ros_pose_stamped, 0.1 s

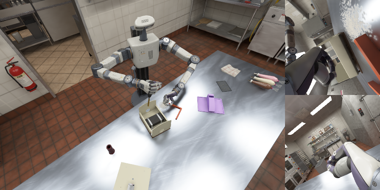R 678 -114 434, 22 96 -15, 93 -16 33, 0, tips 17 32 122, 22 43 123, 5 41 122, -10 39 74, -21 37 73. L 638 -14 98, 87 -44 -21, 45 89 -1, 0, tips 18 -39 106, 19 -52 108, 6 -43 71, -10 -41 63, -21 -40 57. Base. Camera 1259 -408 1075, -64 18 -75, 34 94 -7
right_pose: {position: {x: 0.6779, y: -0.1145, z: 0.4339}, orientation: {x: -0.506, y: -0.565, z: -0.571, w: 0.314}}
right_gripper: {position: 0.0000}
right_thumb: {thumb_x: 0.0172, thumb_y: 0.0317, thumb_z: 0.1220}
right_index: {index_x: 0.0218, index_y: 0.0431, index_z: 0.1229}
right_middle: {middle_x: 0.0054, middle_y: 0.0414, middle_z: 0.1222}
right_ring: {ring_x: -0.0097, ring_y: 0.0387, ring_z: 0.0745}
right_little: {little_x: -0.0214, little_y: 0.0373, little_z: 0.0729}
left_pose: {position: {x: 0.6381, y: -0.0138, z: 0.0975}, orientation: {x: 0.175, y: 0.758, z: -0.151, w: 0.610}}
left_gripper: {position: 0.0000}
left_thumb: {thumb_x: 0.0176, thumb_y: -0.0387, thumb_z: 0.1063}
left_index: {index_x: 0.0191, index_y: -0.0515, index_z: 0.1077}
left_middle: {middle_x: 0.0063, middle_y: -0.0433, middle_z: 0.0706}
left_ring: {ring_x: -0.0098, ring_y: -0.0405, ring_z: 0.0626}
left_little: {little_x: -0.0214, little_y: -0.0397, little_z: 0.0566}
base: {forward: 0.0000, left: 0.0000, turn_left: 0.000}

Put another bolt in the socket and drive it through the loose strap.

right_pose: {position: {x: 0.6787, y: -0.1477, z: 0.4330}, orientation: {x: -0.539, y: -0.553, z: -0.584, w: 0.251}}
right_thumb: {thumb_x: 0.0172, thumb_y: 0.0348, thumb_z: 0.1221}
right_index: {index_x: 0.0211, index_y: 0.0408, index_z: 0.1218}
right_ring: {ring_x: -0.0099, ring_y: 0.0407, ring_z: 0.0658}
right_little: {little_x: -0.0203, little_y: 0.0394, little_z: 0.0595}
left_pose: {position: {x: 0.6379, y: -0.0136, z: 0.0977}, orientation: {x: 0.175, y: 0.758, z: -0.150, w: 0.611}}
left_thumb: {thumb_x: 0.0175, thumb_y: -0.0395, thumb_z: 0.1055}
left_index: {index_x: 0.0190, index_y: -0.0510, index_z: 0.1076}
left_middle: {middle_x: 0.0062, middle_y: -0.0434, middle_z: 0.0711}
left_ring: {ring_x: -0.0098, ring_y: -0.0406, ring_z: 0.0624}
left_little: {little_x: -0.0212, little_y: -0.0397, little_z: 0.0566}
